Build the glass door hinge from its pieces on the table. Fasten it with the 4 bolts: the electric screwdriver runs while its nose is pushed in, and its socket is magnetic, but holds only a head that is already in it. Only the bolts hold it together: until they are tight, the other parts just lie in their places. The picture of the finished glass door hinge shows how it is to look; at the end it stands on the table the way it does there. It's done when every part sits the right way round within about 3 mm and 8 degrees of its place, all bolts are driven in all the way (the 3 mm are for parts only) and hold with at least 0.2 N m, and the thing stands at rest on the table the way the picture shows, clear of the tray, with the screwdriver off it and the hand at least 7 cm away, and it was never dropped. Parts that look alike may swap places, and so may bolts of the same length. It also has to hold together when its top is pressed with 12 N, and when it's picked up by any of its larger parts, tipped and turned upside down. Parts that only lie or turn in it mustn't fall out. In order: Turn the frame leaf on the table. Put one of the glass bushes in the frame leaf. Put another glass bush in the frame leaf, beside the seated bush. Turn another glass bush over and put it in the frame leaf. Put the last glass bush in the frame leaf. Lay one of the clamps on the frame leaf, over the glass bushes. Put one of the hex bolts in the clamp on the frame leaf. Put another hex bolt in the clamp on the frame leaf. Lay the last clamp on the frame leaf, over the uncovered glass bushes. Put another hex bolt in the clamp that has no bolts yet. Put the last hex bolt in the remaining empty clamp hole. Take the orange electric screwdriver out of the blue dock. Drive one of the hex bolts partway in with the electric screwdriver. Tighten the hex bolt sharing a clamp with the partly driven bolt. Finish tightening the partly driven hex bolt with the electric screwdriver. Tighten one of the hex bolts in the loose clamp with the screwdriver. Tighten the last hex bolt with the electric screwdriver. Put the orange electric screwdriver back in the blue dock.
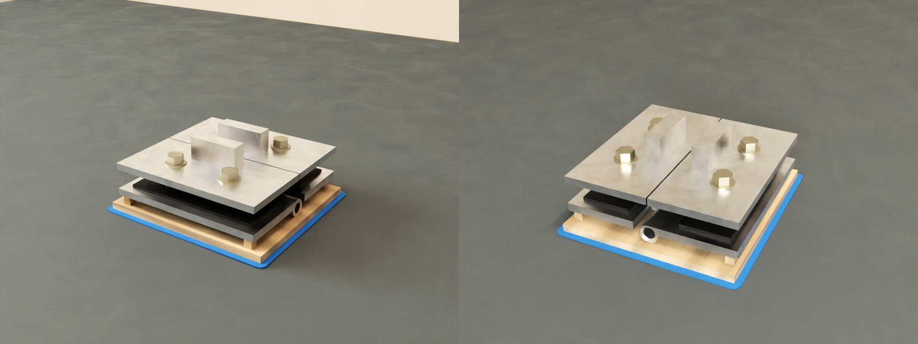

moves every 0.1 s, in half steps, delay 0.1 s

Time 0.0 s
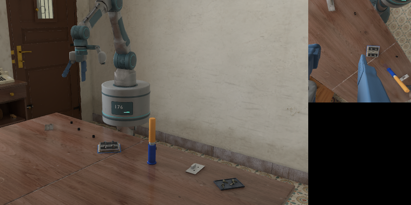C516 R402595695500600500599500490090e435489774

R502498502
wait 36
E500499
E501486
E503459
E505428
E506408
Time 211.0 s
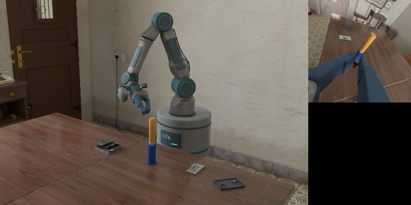C516 R487633672535552422414484451013e508516733

R403526536488528487500
R405528528489526489500
R408532523487526491500
R411542522486526492500
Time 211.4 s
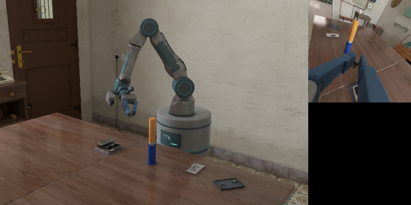C516 R466638679523541412405490470013e490525739

R411552524486526493500
R415558523487524494500
R424562520488524493500
R432568515489522494500
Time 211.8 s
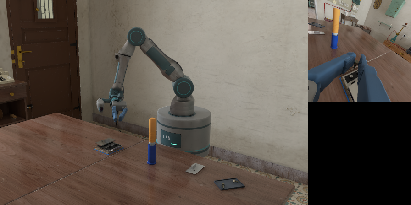C516 R447649684510530405401494488013e473539744

R444572510490520498500
R468564506494514499500
R489552502496508499500
R500538500
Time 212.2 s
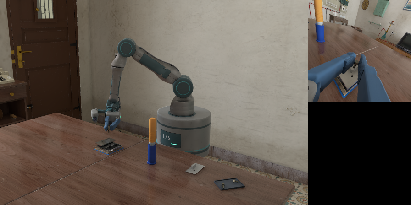C516 R436663686498523403400497501013e460555747

R502528500
R502514500
hold
hold
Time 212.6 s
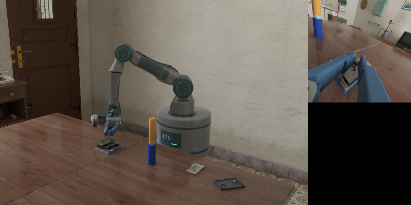C516 R435670686497522403400497503013e456562748

hold
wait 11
R502502498504500502500
R500508496507500505500
R499512496511500508500
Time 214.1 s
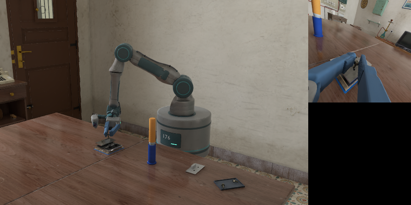C516 R435670686497524403400496502013e456561747

R498514498511500508500
R500508500509500506500
R502502500
hold
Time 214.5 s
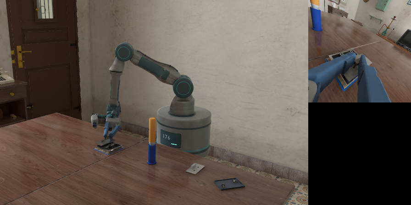C516 R435673685495530405400491502013e457560746

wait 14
R502498501
hold
hold
R502500500
hold
hold
R501498502
hold
hold
hold
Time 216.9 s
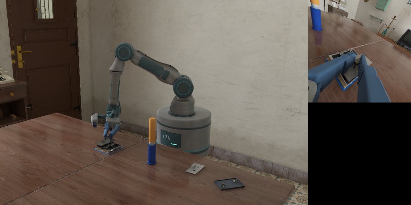C516 R435673685496530405400491502013e457560746

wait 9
R502498501
R502498499
hold
R502500499
hold
R502498499
hold
hold
R502498501
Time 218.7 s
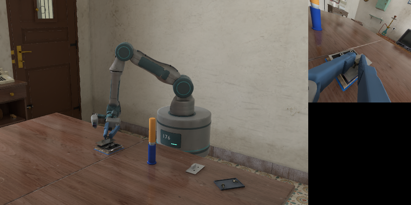C516 R435673685495531405400491502013e457560745

hold
R502498501
R502500501
hold
R501500502
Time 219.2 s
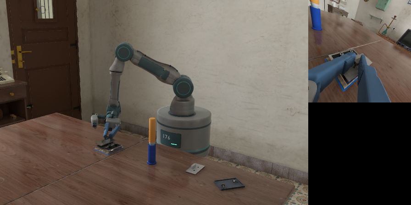C516 R435673685496531405400491502013e457560745

hold
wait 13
R502498501
R502500501
hold
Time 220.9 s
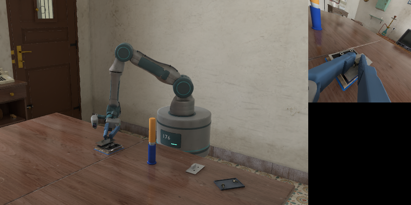C516 R435674685495530405400491502013e456560746

hold
R502498500
R502500500
hold
hold
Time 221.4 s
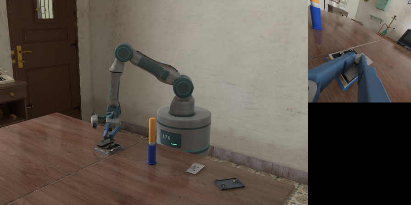C516 R435674685496531405400491502013e456561746

R501498502
R502500500
hold
R502498501
hold
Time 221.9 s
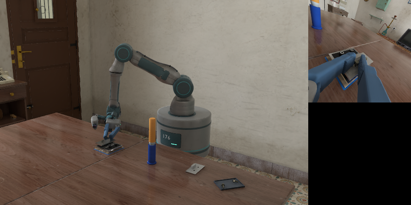C516 R435675685496531405400491502013e456561746

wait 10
R502496501499500502514
R502496501499500502504
R502496501500500500500
R501490502
R499478502
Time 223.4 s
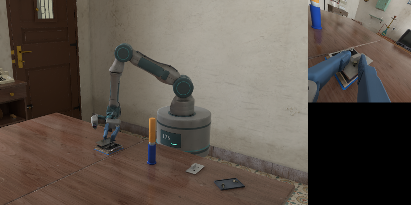C516 R435674685495530405400491502016e456561746

R501468511
R504462524
R504462530
R503470526
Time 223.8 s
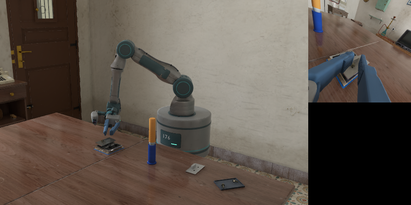C516 R435668689495531405400491502017e459556748

R504482516
hold
hold
hold
hold
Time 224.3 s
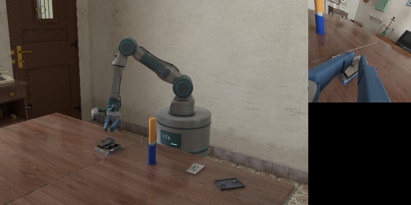C516 R435665691495531405400491502017e461553750

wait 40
R507492498502500501528
R520482495504498501500
R539470492506494502500
R559454489510490503500
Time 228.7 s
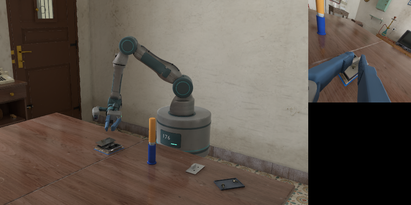C516 R439662690497533406400490500045e465548749

R573442485513488504500
R580434482518484503500
R583434478520482504500
R584438476520482505500
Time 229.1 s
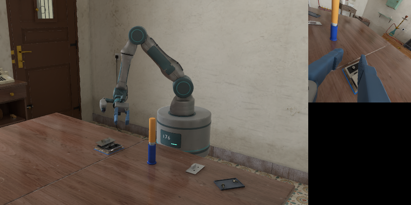C516 R452651687504543410401489490045e477535745

R586442474519482505500
R586444472521482506500
R589444468521480507500
R590446466522480505500
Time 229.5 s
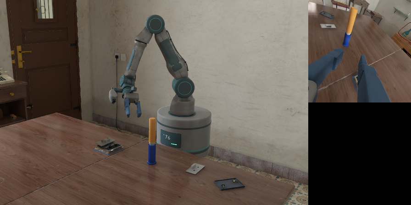C516 R470639681512556418404487476045e501519739

R591452464522480506500
R590460461522480509500
R587466456522480510500
R588472452523480509500
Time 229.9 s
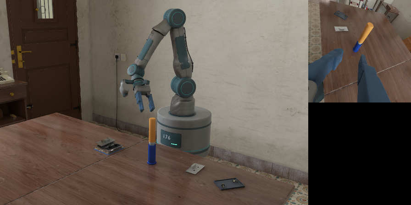C516 R489630673519570431409486461045e528510737

R588478449522480509500
R587486445522480510500
R583494441520480509500
R581502436521482508500
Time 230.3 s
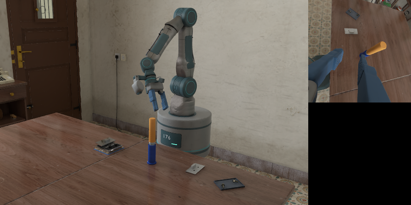C516 R509626660522584449418488444045e544509742

R580512436521482509500
R578520435521482512500
R574528435519482512500
R569538436519484512500
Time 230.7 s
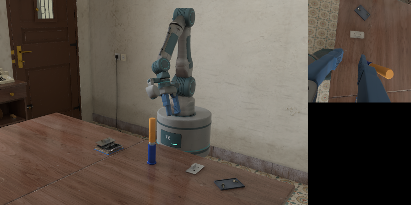C516 R524629647520591464425490434045e542509737

R562550435520484511500
R558558433520484512500
R553566436516486512500
R550572441516488513500
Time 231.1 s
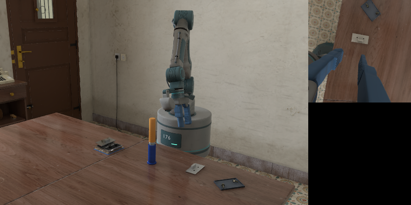C516 R538642631513597482435494424045e540514711

R544580446516488513500
R536588449514488512500
R527592457513488510500
R518590467510490510500
